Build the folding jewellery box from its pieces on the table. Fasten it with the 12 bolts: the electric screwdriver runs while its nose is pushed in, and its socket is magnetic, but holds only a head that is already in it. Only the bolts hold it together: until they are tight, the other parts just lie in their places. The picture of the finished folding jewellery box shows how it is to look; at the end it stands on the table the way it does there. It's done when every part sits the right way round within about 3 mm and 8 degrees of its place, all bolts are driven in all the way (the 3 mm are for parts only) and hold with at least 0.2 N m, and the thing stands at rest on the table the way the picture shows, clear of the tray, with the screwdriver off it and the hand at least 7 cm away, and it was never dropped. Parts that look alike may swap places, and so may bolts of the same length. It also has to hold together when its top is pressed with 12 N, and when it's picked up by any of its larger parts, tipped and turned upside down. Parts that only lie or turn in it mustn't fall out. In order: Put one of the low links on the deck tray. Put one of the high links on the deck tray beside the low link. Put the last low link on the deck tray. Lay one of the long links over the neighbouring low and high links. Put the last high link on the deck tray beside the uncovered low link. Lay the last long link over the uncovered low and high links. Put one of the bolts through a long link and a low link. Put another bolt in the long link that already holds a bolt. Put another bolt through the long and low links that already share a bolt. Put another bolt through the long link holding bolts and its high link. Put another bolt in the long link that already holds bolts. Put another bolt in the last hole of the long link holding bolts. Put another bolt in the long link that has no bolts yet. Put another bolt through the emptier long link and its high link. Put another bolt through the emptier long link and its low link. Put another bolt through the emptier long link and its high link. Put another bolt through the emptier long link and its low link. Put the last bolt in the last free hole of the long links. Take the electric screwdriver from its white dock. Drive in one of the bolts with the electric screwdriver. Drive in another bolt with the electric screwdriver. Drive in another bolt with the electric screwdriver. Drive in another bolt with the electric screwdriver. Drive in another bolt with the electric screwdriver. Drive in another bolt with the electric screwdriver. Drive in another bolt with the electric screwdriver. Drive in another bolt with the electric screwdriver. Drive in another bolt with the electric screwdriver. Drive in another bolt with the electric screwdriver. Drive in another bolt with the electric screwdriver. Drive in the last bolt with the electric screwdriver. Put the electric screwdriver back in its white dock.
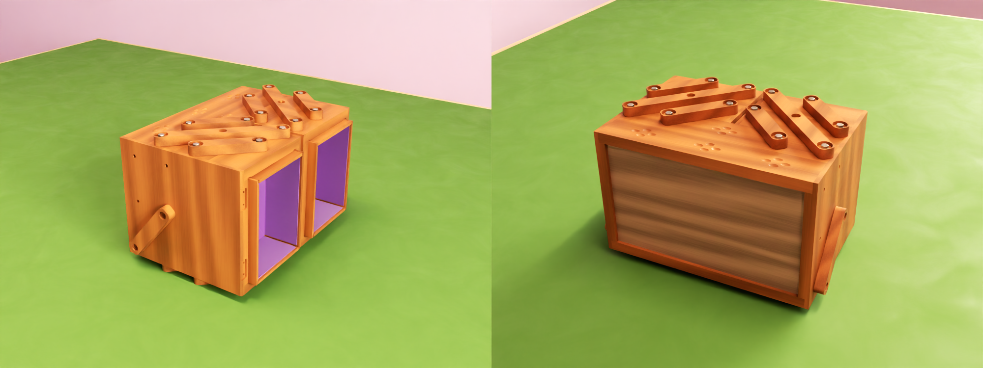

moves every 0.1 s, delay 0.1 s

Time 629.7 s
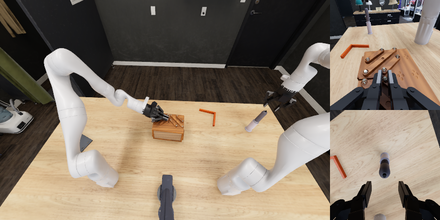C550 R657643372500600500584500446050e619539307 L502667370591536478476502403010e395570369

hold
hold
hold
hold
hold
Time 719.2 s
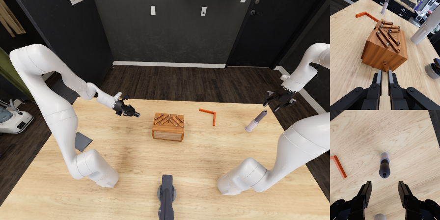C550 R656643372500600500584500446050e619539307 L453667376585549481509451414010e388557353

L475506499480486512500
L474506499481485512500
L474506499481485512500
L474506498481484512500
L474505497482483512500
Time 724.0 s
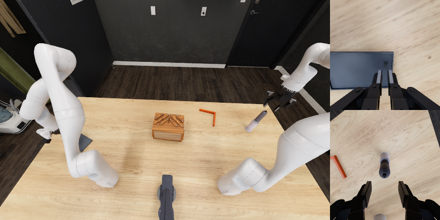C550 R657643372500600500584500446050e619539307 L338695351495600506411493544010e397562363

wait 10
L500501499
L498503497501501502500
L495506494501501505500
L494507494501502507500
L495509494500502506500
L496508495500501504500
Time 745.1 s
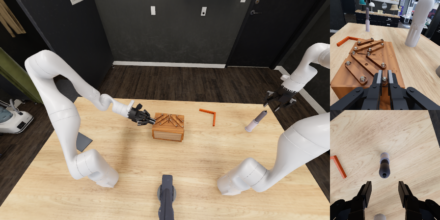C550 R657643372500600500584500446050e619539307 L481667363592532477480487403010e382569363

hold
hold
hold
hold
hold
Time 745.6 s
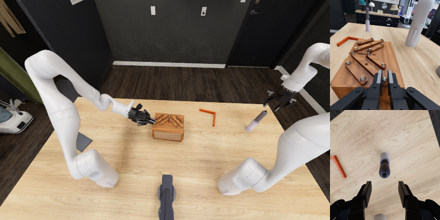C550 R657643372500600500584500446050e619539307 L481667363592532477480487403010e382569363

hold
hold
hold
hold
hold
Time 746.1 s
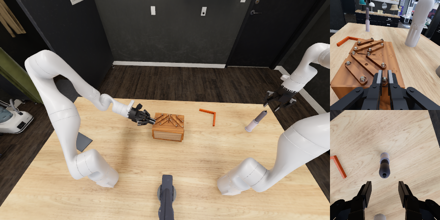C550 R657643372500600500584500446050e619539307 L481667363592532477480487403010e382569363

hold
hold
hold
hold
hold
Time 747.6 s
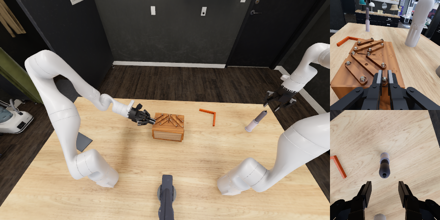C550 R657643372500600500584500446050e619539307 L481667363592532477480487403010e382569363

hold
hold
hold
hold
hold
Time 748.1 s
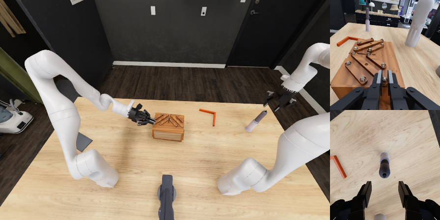C550 R657643372500600500584500446050e619539307 L481667363592532477480487403010e382569363

hold
hold
hold
hold
hold
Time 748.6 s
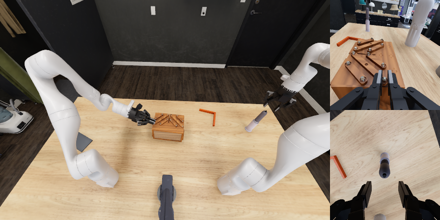C550 R657643372500600500584500446050e619539307 L481667363592532477480487403010e382569363

hold
hold
hold
hold
hold
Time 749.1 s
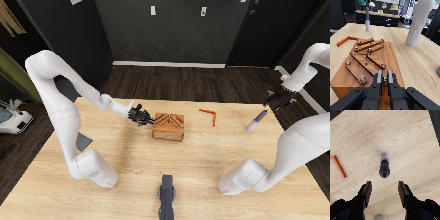C550 R657643372500600500584500446050e619539307 L481667363592532477480487403010e382569363

hold
hold
hold
hold
hold
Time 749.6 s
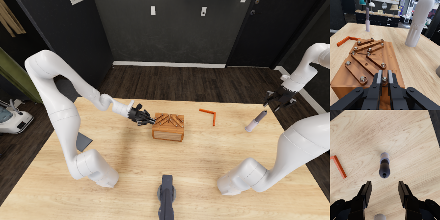C550 R657643372500600500584500446050e619539307 L481667363592532477480487403010e382569363

hold
hold
hold
hold
hold
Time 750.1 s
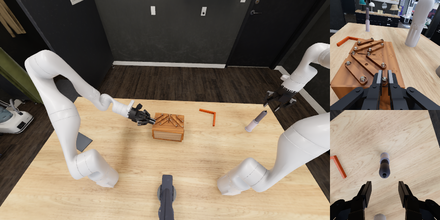C550 R657643372500600500584500446050e619539307 L481667363592532477480487403010e382569363

hold
hold
hold
hold
hold
hold
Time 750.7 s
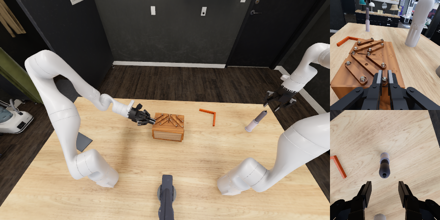C550 R657643372500600500584500446050e619539307 L481667363592532477480487403010e382569363

hold
hold
hold
hold
hold
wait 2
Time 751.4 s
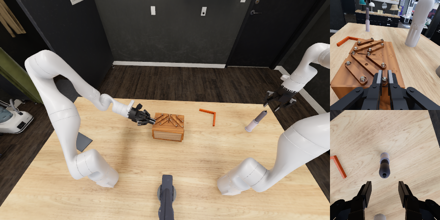C550 R657643372500600500584500446050e619539307 L481667363592532477480487403010e382569363

hold
hold
hold
hold
hold
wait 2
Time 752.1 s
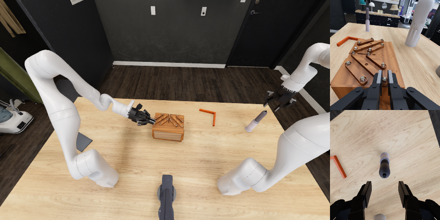C550 R657643372500600500584500446050e619539307 L481667363592532477480487403010e382569363

hold
hold
R500503500 L499500501
R500508501 L498495501500500501503
R500517501 L503488503501500501503
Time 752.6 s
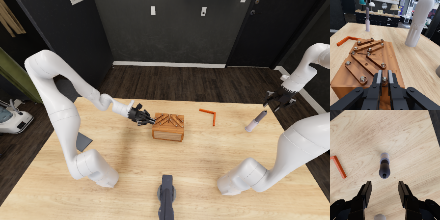C550 R657644372500600500584500446050e619539307 L481666363592532477481487403010e383568362

R499526500 L514482505501500501503
R499533500 L529484508503501502494
R498534500 L540490510505501504500
R499530500 L548495509506502504500
R500523500e509505504 L551497509506502504500
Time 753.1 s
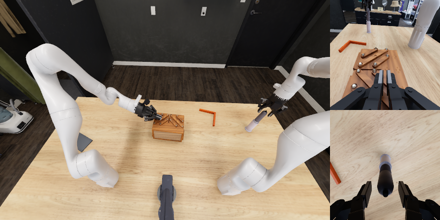C550 R656660372499600499584500446050e623542312 L497660367590538478479492403005e395561360

R501516500 L551498508506502505500
R500510499500500500460 L550499510507502505500
R500504500500500500460 L543502510506501504500
R499502500500500500460 L535505507
R500500500500500500460 L523507504502500501500
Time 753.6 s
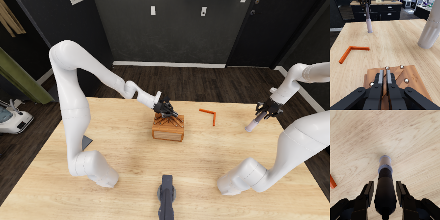C550 R656665372500600499584500445029e626543313 L521660372586546478476499403005e412560364

R500500500500500500490 L510509503
R500500500500500500490 L502508502
R500500500500500500490 L500505501500499500500
hold
hold
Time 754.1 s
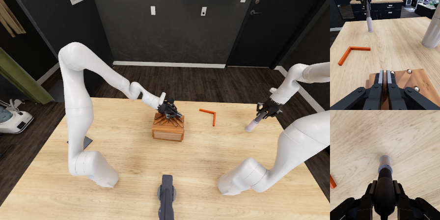C550 R656665372500600499584500445029e626543313 L524663372586547479476500403005e414562366

hold
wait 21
R500495499 L499502500
R501487499 L499505500
R501472500 L499508500
R500458501 L500507500
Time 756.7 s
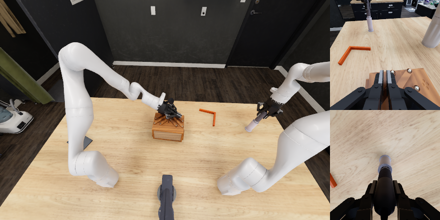C550 R656661372499600499584500445029e624542311 L523665372586547479476500403005e414564367

R499448502 L500506499
R500445502 L500504499
R494447502500500500500 L500503500
R485451500
R469462498
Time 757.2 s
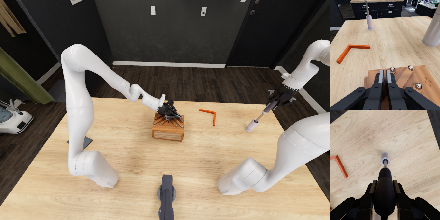C550 R654635372500600500584500445029e615537305 L523667372586546479476500403005e413565369

R456473498
R446482499
R446486498
R445490498
R445494498
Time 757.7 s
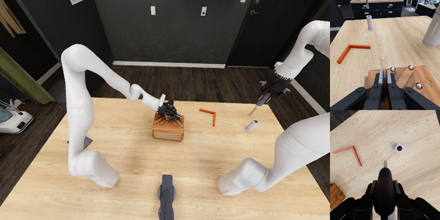C550 R630623371500600500584500445029e602532297 L523667372586546479476500403005e414565369

R444496498
R444498498
R445499498
R448500496
R457500497
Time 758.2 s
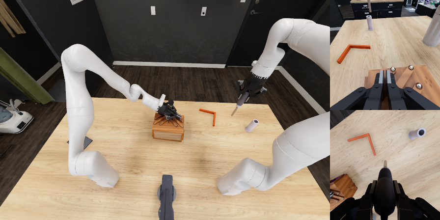C550 R601622370500600500584500445029e594531292 L523667372586546479476500403005e414565369

R469500499
R484500501
hold
hold
hold
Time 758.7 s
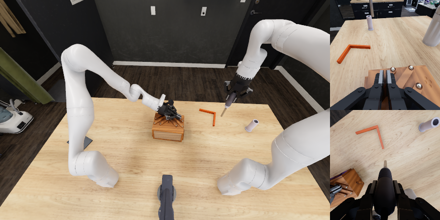C550 R589622370500600499584500446029e593530292 L523667372586546479476500403005e413565369

hold
R500499501
hold
hold
hold
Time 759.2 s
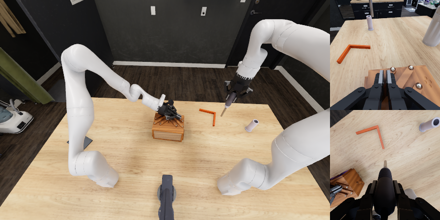C550 R589622370500600499584500445029e593530292 L523667372586546479476500403005e413565369

hold
hold
hold
hold
hold
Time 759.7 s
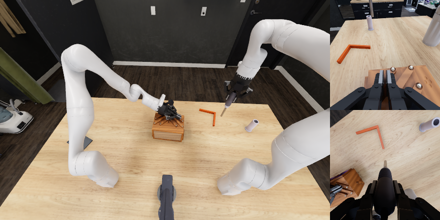C550 R589622370500600500584500445029e593530292 L523667372586546479476500403004e413565369

hold
hold
hold
hold
hold
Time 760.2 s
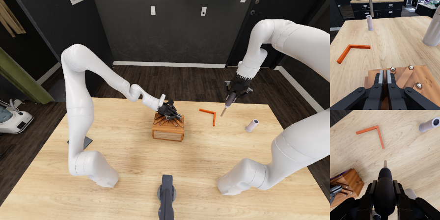C550 R589622370500600500584500445029e593530292 L523667372586546479476500403003e413565369

hold
hold
hold
hold
hold
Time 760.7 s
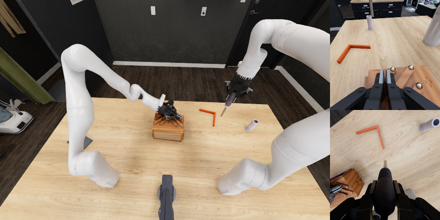C550 R589622370500600500584500445029e593530292 L523667372586546479476500403003e414565369

hold
hold
hold
hold
hold
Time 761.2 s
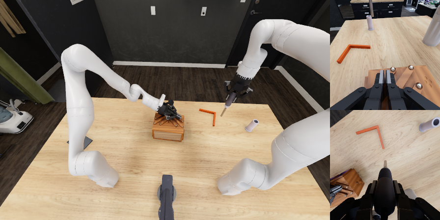C550 R589622370500600500584500445029e593530292 L523667372586546479476500403003e414565369

hold
hold
hold
R499499500
R494500499
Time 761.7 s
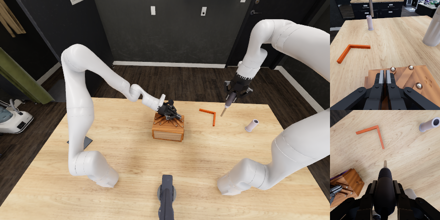C550 R589622370500600500584500445029e593530292 L523667372586546479476500403003e414565369

R486500499
R472500498
R460500497
R451502495e500501505
R447503495
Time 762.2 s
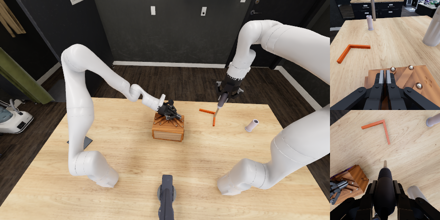C550 R573623369500600500584500445029e592530293 L523667372586546479476500403003e414565369

R445502494500500501500
R445501494
R444500493
R444501493500500501500
R451502494
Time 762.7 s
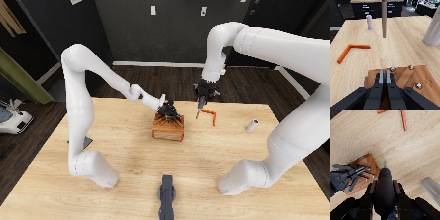C550 R544624365500600499584500445029e589532302 L523667372586547479476500403003e414565369

R461504497
R474506499
R486507501500500501500
R495505501
hold
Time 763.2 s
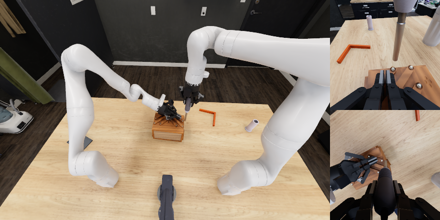C550 R531627365499600499584500445029e586534309 L523667372586546479476500403003e414565369

hold
hold
hold
hold
hold
